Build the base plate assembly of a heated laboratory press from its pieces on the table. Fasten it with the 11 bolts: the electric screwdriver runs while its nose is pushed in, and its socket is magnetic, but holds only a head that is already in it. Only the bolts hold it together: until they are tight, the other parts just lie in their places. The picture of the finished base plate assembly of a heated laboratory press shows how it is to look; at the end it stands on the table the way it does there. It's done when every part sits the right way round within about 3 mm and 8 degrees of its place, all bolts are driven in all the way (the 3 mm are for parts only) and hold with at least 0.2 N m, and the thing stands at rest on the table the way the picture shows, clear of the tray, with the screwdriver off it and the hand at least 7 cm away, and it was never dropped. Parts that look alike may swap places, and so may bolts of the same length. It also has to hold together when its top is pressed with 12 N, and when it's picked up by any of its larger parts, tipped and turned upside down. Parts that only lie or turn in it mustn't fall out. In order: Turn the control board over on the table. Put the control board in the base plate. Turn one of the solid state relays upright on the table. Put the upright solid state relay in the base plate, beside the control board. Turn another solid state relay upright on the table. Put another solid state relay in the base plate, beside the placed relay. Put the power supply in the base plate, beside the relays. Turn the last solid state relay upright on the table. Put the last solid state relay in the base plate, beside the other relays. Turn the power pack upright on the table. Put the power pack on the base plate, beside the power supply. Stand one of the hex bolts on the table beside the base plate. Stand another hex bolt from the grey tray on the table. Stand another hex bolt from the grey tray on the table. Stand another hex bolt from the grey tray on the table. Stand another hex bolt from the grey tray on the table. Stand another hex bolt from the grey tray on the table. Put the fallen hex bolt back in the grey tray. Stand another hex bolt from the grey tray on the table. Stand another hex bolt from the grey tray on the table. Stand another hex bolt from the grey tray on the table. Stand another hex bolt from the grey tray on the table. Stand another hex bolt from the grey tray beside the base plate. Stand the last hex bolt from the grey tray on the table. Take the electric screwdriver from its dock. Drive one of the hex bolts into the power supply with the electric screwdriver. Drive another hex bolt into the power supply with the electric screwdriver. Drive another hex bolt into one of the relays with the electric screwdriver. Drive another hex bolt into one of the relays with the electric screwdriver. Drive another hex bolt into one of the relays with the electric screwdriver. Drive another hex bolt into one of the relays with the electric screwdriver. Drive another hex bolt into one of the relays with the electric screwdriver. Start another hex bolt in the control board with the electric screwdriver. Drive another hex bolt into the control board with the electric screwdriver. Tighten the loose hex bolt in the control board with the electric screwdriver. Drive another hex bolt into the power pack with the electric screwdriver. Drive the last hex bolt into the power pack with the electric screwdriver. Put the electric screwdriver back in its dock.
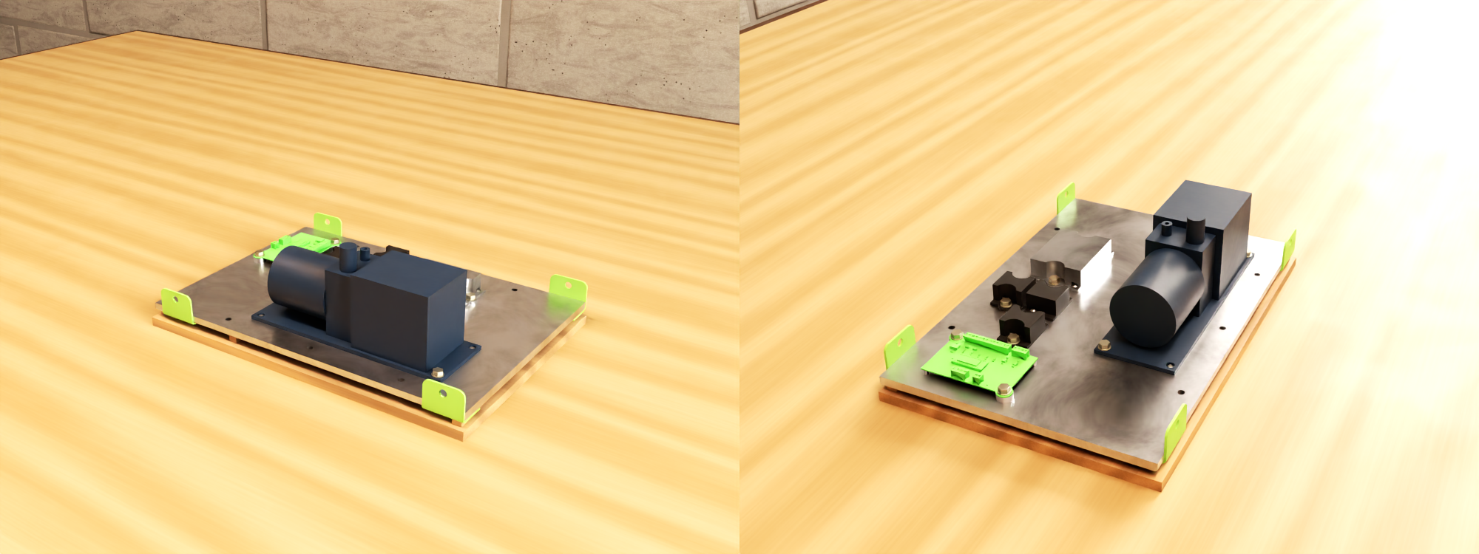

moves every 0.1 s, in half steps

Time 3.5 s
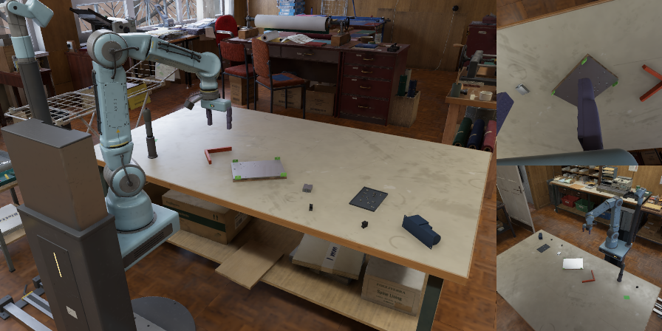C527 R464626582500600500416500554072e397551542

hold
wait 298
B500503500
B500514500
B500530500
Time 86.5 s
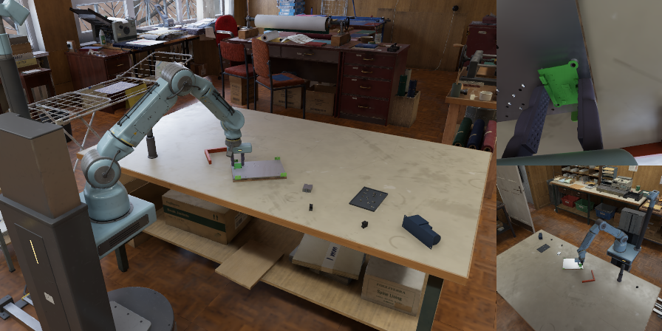C527 R481693636500600500400500492031e437588595

R500500500
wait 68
R500498500
R498496501
hold
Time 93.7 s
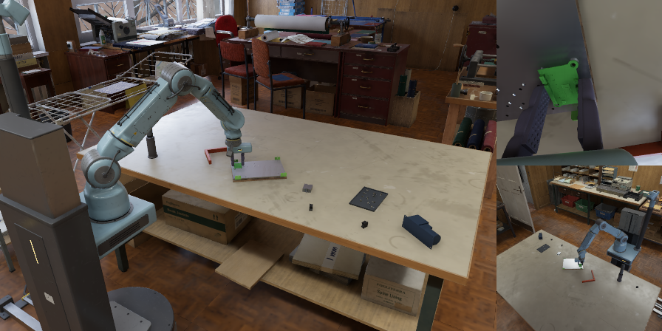C527 R481693636500600500400500492031e436587595

hold
R500504500
R500506500
R500506500
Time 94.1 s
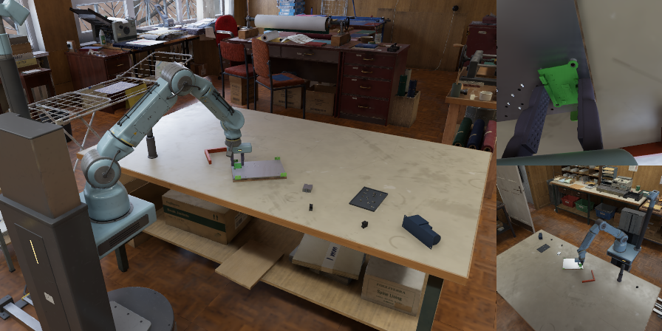C527 R481693636500600500400500492031e437588595

R500500500
hold
hold
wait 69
R500500500500500500514
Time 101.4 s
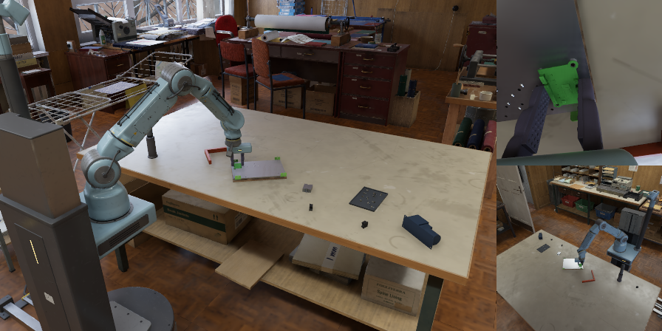C527 R481693636500600500400500492031e437588595

R500500500500500500507
hold
hold
hold
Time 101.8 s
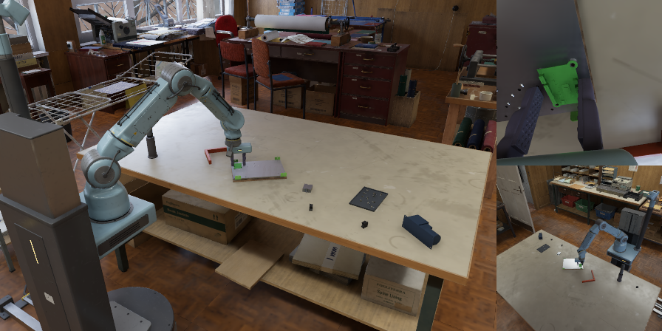C527 R481693636500600500400500492038e437588595

R498498501
R496488499
R496472499
R497464499
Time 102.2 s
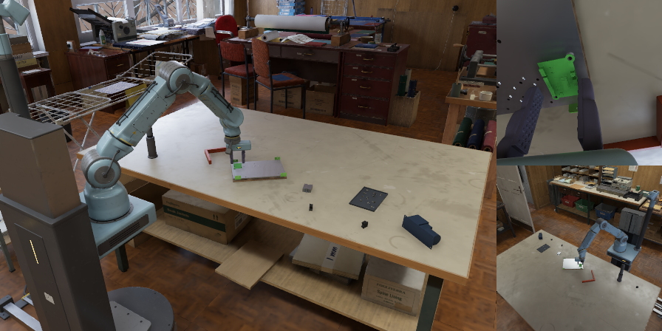C527 R480689636500600500400500492038e435586595

R500468500
R500480500
R500490500
hold
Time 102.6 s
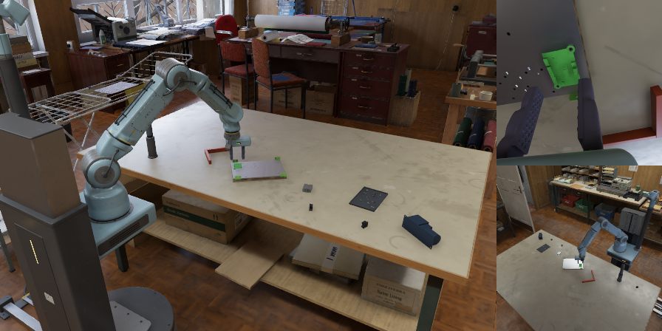C527 R480685636500600500400500492038e433583593

hold
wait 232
R494500500
R482500496500504500500
R459500493500508500503
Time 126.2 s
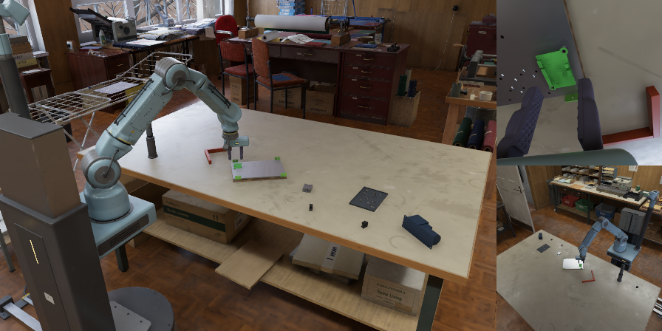C527 R477686635500600500400500494038e432582593

R436502489500514500503
R421502488500518500496
R412502487500518500500
R409502488500518500492
